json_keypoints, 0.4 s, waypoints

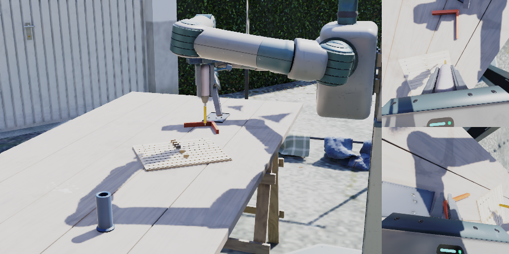R 581 -272 52, -32 37 -87, -12 90 42, 13. L 553 -7 203, 0 -1 -100, -83 -57 0, 35. Base. Camera -41 1696 618, 34 -89 -29, -94 -35 -2
{"right": {"points": [619.3, -316.3, 156.4, 582.6, -286.9, 44.8, 578.6, -257.5, 58.7]}, "left": {"points": [553.2, -6.1, 322.6, 530.5, -22.5, 202.7, 576.0, 8.7, 202.6]}, "base": [0.0, 0.0, 0.000]}

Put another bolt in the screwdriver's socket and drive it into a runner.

{"right": {"points": [644.9, -334.3, 160.3, 646.6, -331.7, 39.2, 619.9, -313.3, 43.7]}, "left": {"points": [603.7, 88.3, 306.3, 596.4, 81.2, 186.3, 611.4, 94.5, 186.3]}}
